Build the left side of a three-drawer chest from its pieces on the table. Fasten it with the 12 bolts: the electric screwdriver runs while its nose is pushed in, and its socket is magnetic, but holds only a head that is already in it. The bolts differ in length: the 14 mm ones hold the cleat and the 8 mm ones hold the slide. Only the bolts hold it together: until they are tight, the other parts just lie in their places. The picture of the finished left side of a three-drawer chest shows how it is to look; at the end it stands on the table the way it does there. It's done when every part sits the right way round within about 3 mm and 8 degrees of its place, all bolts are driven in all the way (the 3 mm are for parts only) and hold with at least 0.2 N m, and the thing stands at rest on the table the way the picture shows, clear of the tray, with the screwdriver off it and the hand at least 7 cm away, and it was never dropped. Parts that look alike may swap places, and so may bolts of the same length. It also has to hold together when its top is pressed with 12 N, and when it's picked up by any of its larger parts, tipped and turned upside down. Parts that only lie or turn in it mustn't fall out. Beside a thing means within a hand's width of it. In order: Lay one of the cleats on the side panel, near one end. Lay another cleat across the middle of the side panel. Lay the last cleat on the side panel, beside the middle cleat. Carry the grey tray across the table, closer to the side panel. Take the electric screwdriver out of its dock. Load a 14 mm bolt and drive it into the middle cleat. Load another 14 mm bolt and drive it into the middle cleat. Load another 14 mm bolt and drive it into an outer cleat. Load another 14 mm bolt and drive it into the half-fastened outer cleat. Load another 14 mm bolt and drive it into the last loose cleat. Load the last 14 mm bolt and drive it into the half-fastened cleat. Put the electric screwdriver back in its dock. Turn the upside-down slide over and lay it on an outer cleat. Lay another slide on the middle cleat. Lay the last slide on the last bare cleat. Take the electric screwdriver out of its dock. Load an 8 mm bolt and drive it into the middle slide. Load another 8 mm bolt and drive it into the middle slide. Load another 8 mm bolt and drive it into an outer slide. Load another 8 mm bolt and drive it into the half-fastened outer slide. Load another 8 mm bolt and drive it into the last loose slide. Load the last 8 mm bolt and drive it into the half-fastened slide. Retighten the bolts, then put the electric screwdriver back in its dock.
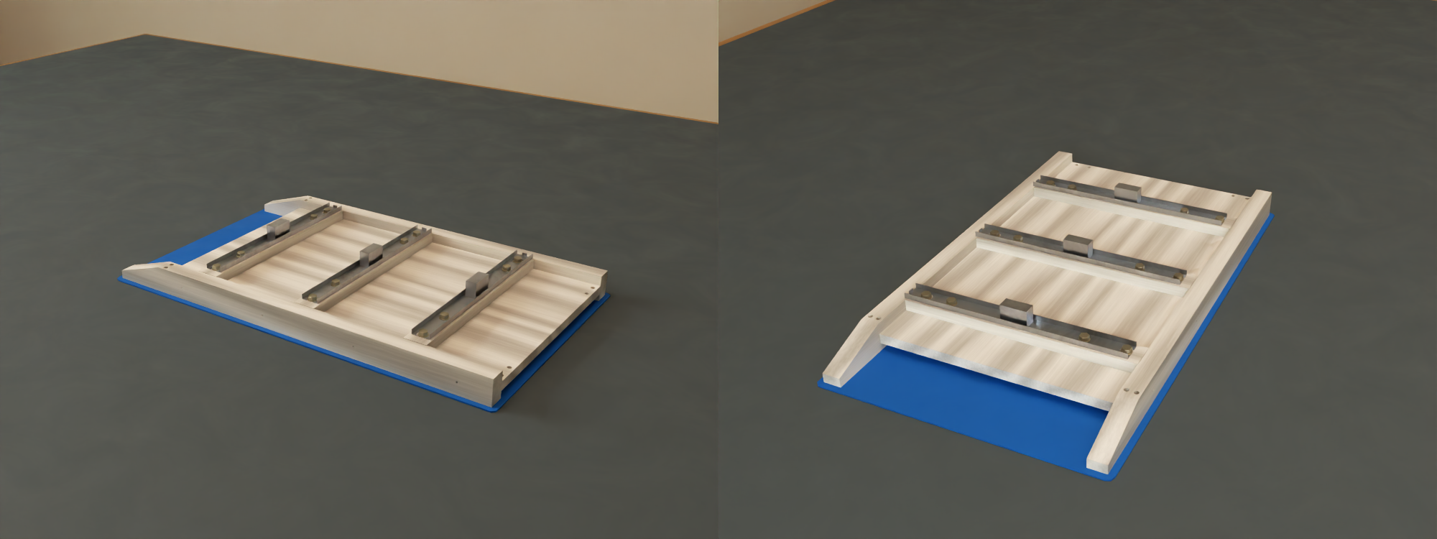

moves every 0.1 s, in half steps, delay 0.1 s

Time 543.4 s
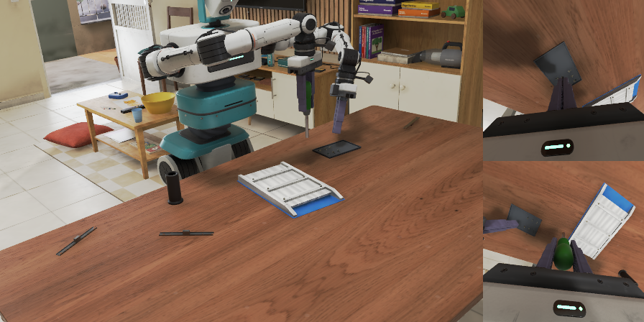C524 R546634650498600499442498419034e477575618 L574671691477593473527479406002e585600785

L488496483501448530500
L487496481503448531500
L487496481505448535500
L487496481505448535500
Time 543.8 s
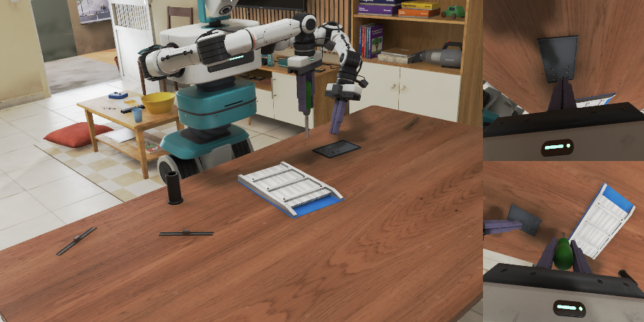C524 R546634650498600499442498419034e477575618 L571670687469587463566492426002e584600787

L486494483506450536500
L484494484508452538500e499494504
L487494481507452539500
L487494481508452540500
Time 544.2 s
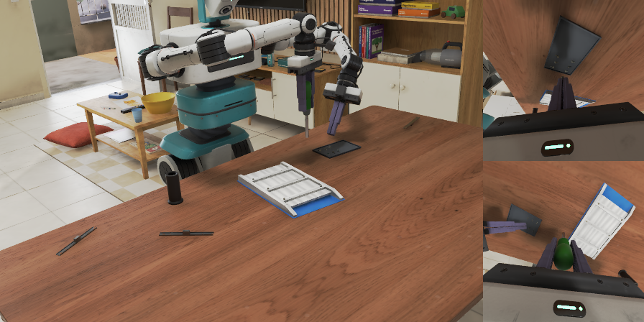C524 R546634650498600499442498419034e477575618 L568669683462580453588517457002e584600788

L487496484510456542500
L490494484511458543500
L488494483513458544500
L487494484513458544500
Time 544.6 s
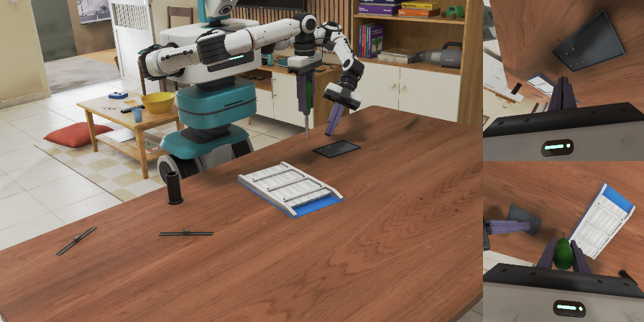C524 R546634650498600499442498419034e477575618 L565668680455570444587548491002e583600788

L487494484513460544500
L489492485514462546500
L487494484515464548500
L487494484516466550500
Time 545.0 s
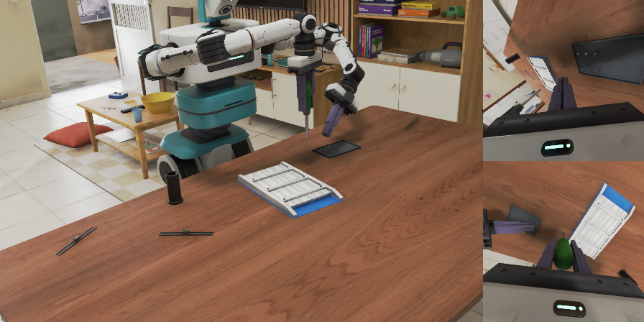C524 R546634650498600499442498419034e477575618 L563666676451560437564574522002e583601788

L488494483516468550500
L487494481516468550500
L488492483518470551500
L489492485519472552500e505504491
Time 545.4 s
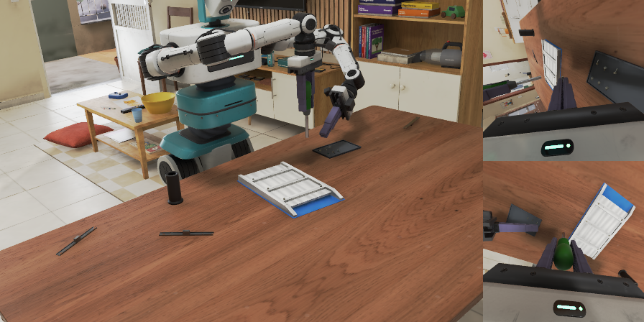C524 R546634650498600499442498419034e477575618 L560665672447549431523587544002e584603787

L487492484519474552500
L487492484519474552500
L486494486519476552500
L487494484519480555500
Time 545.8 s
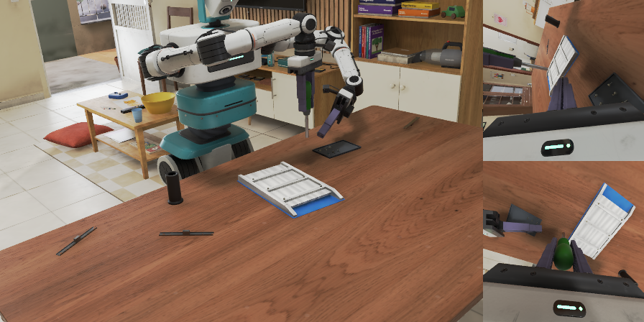C524 R546634650498600499442498419034e477575618 L557663669445538426478579557002e585605785

L487494484519482555500e499530492
L489492485521482556500
L487490487521484556500
L489490485521486556500
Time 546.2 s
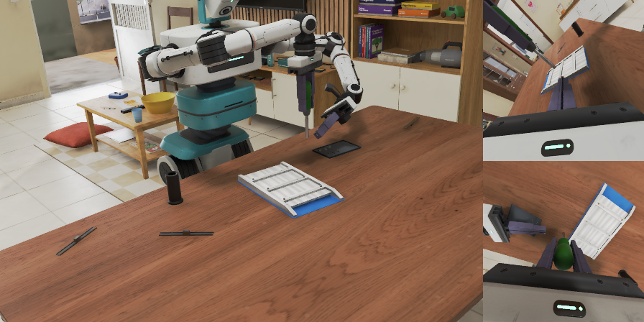C524 R546634650498600499442498419034e477576618 L554662665442526423441552562002e584611783

L484496482521488553500
L478502474519492549500
L471508463517494540500e486554476
L467516455509496523500
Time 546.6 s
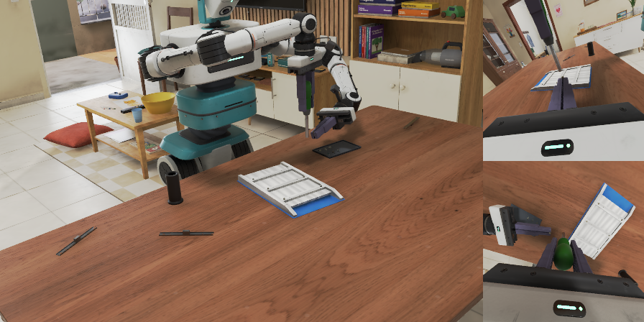C524 R546634650498600499442498419034e477575618 L550661661441514421422513561002e582621781

L469518459504498511500e486552473
L477514471
L488510483
L495504493
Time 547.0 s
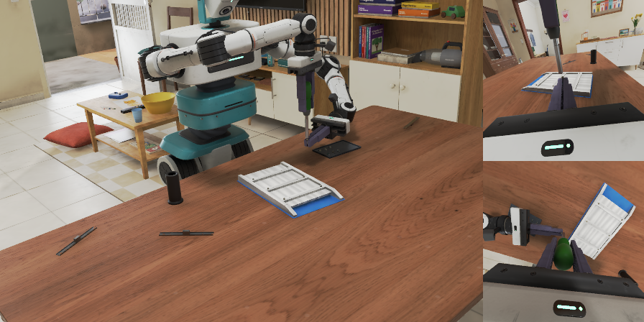C524 R546634650498600499442498419034e477576618 L544664653440511421420500560002e579632776

hold
hold
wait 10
L498500499502500501500
hold
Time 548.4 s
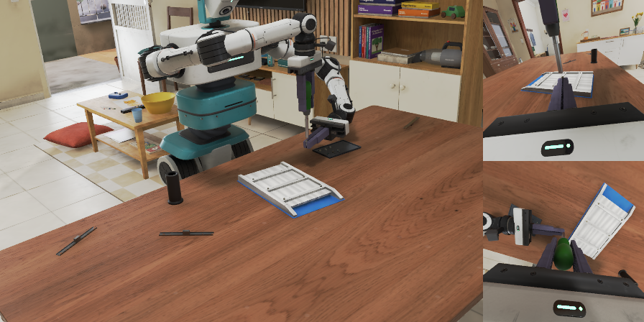C524 R546634650498600499442498419034e477575618 L544665652441511420420501560002e579633775

R498504499
R497508500
R497510500 L500498500
R497510500
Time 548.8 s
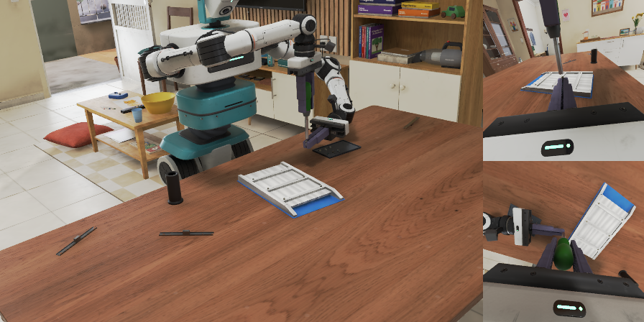C524 R545635650498600499442498419034e477576618 L543665652440511420420500560002e579633775

R497508500
R499506502
hold
R503502500
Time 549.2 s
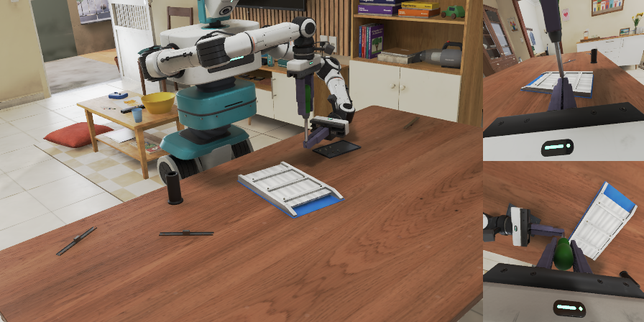C524 R545637650499600499441498419034e477577617 L543665652440512420420500560002e579633775

R503502500
R502502501
R499502504
R496502505
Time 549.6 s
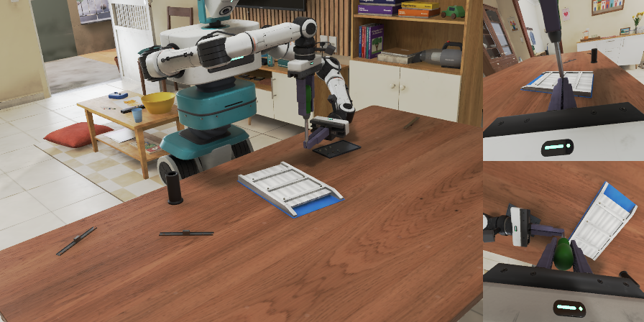C524 R545637650498600499442498419034e477577618 L544665652441512420420500560002e579632775

hold
R497502500
R496502499
R497502497
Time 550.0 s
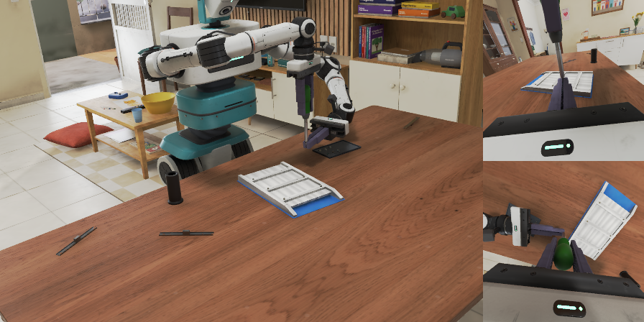C524 R545637651498600498442498419034e477577617 L543665652440512421420500560002e579632775

R500502497
hold
R501502498
R503504500
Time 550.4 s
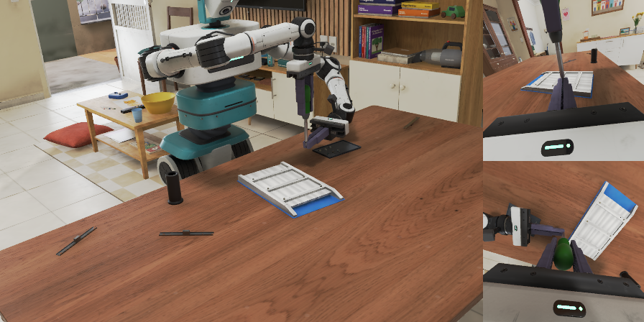C524 R545637650499600499442499419034e477577617 L543665652441512421420500560002e579632775

hold
R500506500
R499510502
R499514502
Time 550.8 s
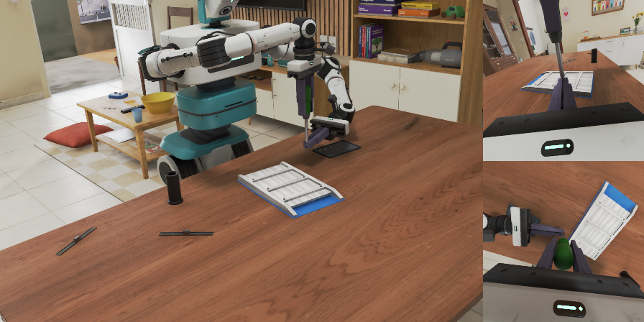C524 R545637650498600499442498419034e477577617 L544665652441512420420500560002e579632775

R500512500
L500494500
hold
hold
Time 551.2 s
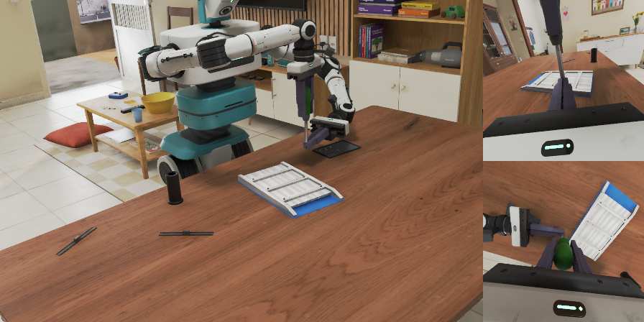C524 R545639651498600499442498419034e477578617 L543665652440512421420500560002e579632775

R500500500
R500494500
hold
hold
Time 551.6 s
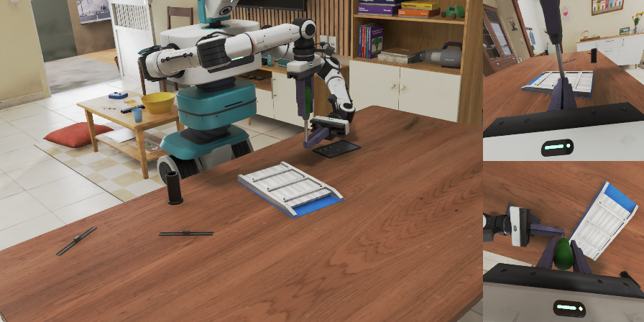C524 R545638651498600499442498419034e477577617 L544665652440512421420500560002e579632775

hold
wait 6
L500498500499500502514
L500498500499500502509
hold
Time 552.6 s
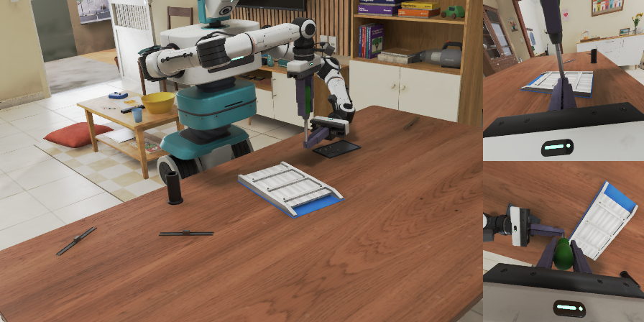C524 R545638651498600499442498419034e477577617 L543665652440511421420500560002e579633775

hold
hold
hold
R500496500
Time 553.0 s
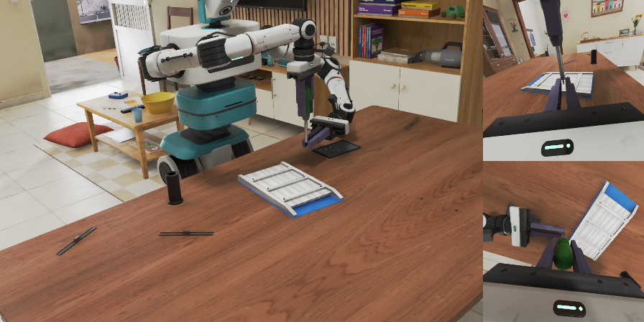C524 R545638651498600499442498419034e477577617 L543664652440511421420500560011e579633775

R500488500
R499478502
R500474503
R502476501
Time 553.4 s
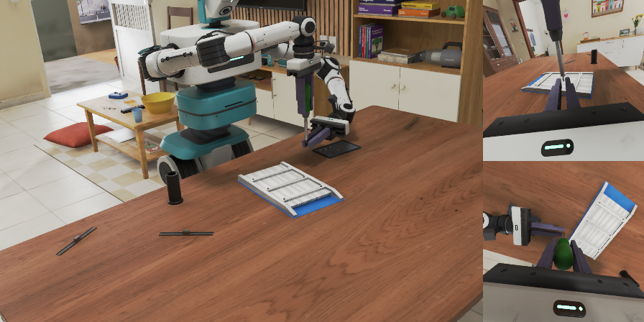C524 R545635651498600499442498419034e477577617 L544665652440511420420500560011e579633775

R500484500
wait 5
R500498500
hold
hold
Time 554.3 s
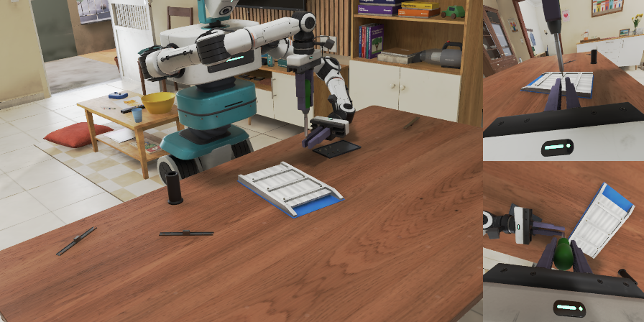C524 R545633651498600499442498419034e477575618 L543665652440511420420500560011e579633775

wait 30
R498498499
R494502495 L503500505e494504508
R486508491 L505500512501500498503
R472516484e475502477 L487502510505500494500e496494515
R458526476 L463504503512500489500e500492510
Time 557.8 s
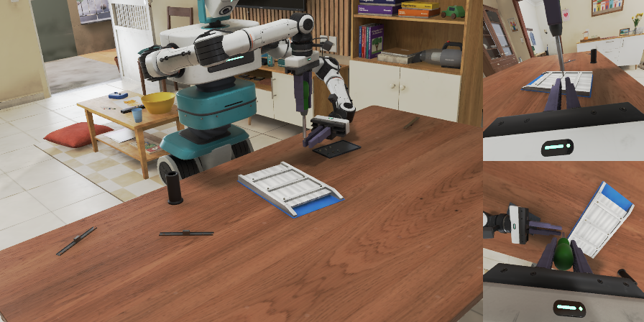C524 R543634650499600499442498419034e476575616 L544665653441512420420500560011e578633776

R446534468 L437506492516500487500
R443538466 L423508480520500485493
R455536473 L427506479519498487500
R474532484 L439504483515498489500
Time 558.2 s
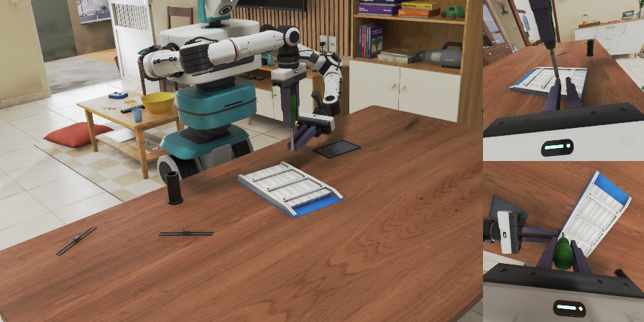C524 R531642643499600499442498419034e466578608 L530666651443528423420501560014e581630774

R485528493 L446506487513500490486e534462443
R493520496 L455506486512500492500e530462439
R496512499 L459502490511502493500e522468445
R499508502 L462502492509502492500
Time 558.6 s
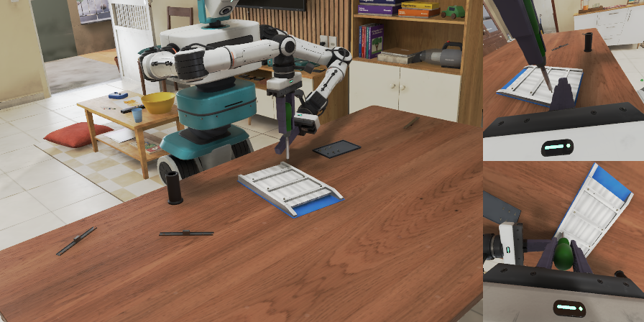C524 R529648641498600499442498419034e462582605 L519667648446538425419501559000e588622762

R500508500 L462504492508500494500e491530477
R500506500 L468510489509498495500e475560490
L472520487508498494500e469568490
L477532487e468564489
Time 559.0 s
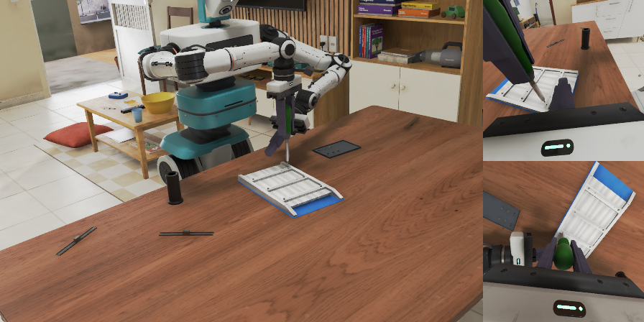C524 R528650641498600499442498419034e462583604 L510668645447546428420501560000e586627756

L486538486501500498500e469554493
L492536488
L494528492e480528499
L495518496
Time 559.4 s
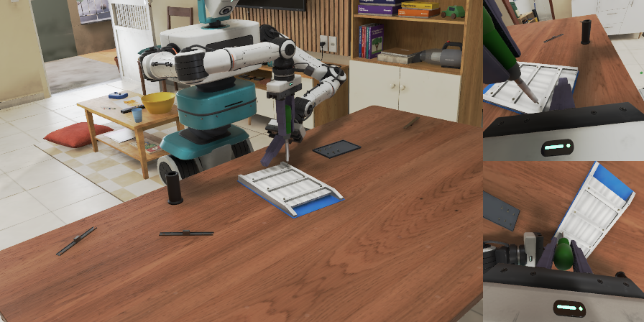C524 R528650641498600499442498419034e462583604 L507676642448547429420502560000e581638754

L498508499
hold
hold
hold
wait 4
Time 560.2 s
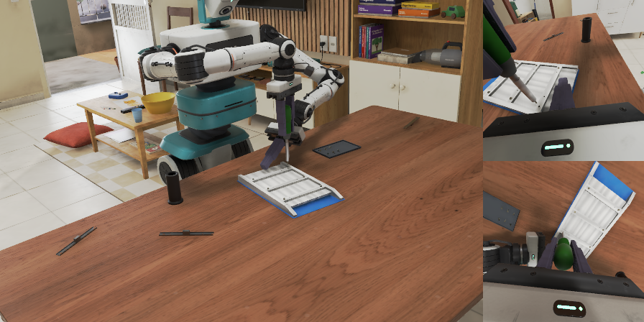C524 R528650641498600499442498419034e462583604 L507678642448547429420502560000e579640755

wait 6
L500502500
L500508500
L500508500
hold
L499502502
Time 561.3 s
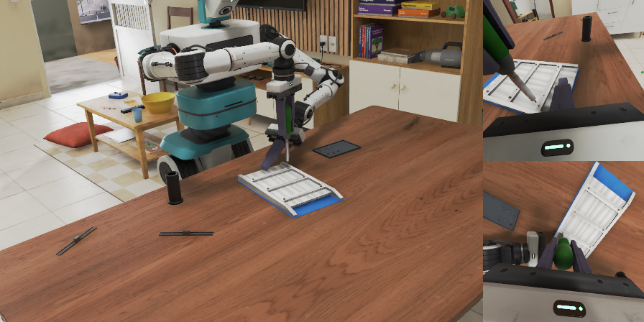C524 R528650641498600499442498419034e462583604 L507679642448547429420502560000e579640755

L499504502
L500504500
hold
L500502500
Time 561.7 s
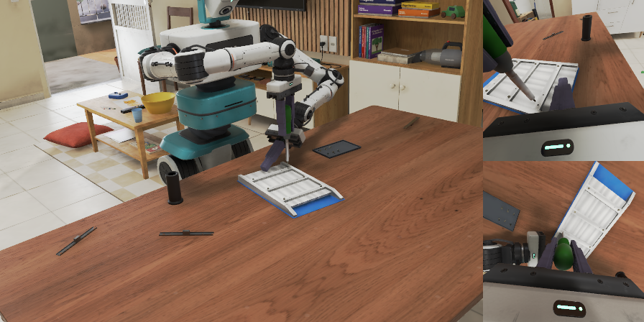C524 R528650641498600499442498419034e462583604 L507680642448548429420502560000e578641755

L500504500
L500504500
hold
hold
hold
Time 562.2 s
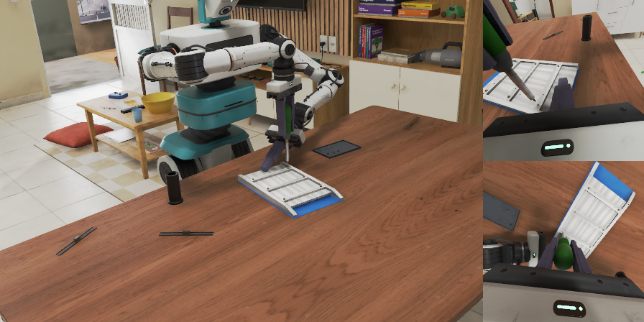C524 R528650641498600499442498419034e462583604 L507680642448547429420502560000e578641755

hold
L502504501
L502506501
hold
L500506503503498500500
R500500500
R499506502
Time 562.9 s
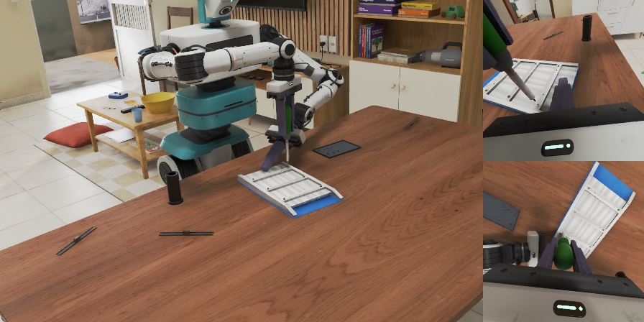C524 R528650641498600499442498419034e462583604 L507680642448547428419502559000e578641755

R499510502 L500506500
R502510501
R502508501
R502508501
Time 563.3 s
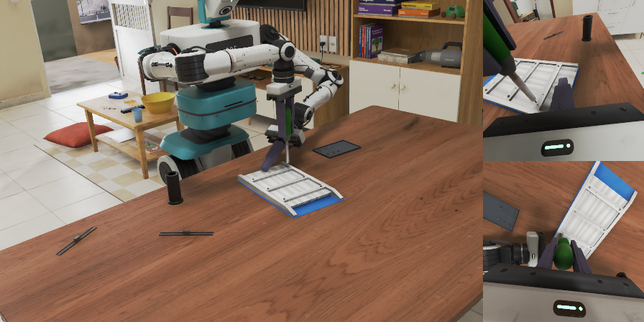C524 R528652641498600499442498419034e462584604 L507680642448547428419501559000e578641755

R500508500 L502508501
R500506500
R500504500
hold
